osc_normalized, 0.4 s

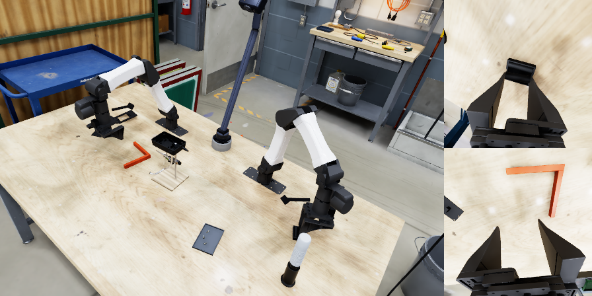R 398 -296 115, -4 1 -100, -2 100 1, 75. L 222 558 40, 18 8 -98, -87 -45 -20, 48. Camera 1019 725 921, -65 -46 -60, -63 77 9

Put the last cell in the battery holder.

[0.000, 0.000, 0.000, 0.000, 0.000, 0.000, -1.00, -0.004, -0.010, -0.024, -0.001, 0.002, 0.004, -0.15]
